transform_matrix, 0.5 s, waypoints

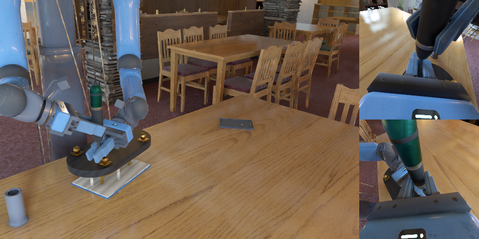R 528 -108 216, 11 88 -47, 99 -14 -4, 30. L 535 -125 139, 45 -84 -31, -87 -49 4, 14. Base. Camera 1292 -403 573, -74 55 -38, 58 81 3
right matrix: 0.102 0.989 0.110 0.528 0.460 -0.145 0.876 -0.108 0.882 -0.039 -0.470 0.216; gripper: 0.030
left matrix: 0.180 -0.874 0.452 0.535 -0.250 -0.485 -0.838 -0.125 0.951 0.038 -0.306 0.139; gripper: 0.014
base: 0.000 0.000 0.000

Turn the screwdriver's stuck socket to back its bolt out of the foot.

right matrix: 0.096 0.989 0.114 0.528 0.456 -0.146 0.878 -0.108 0.885 -0.032 -0.465 0.216; gripper: 0.000
left matrix: 0.185 -0.864 0.468 0.536 -0.243 -0.501 -0.830 -0.124 0.952 0.040 -0.303 0.138; gripper: 0.000
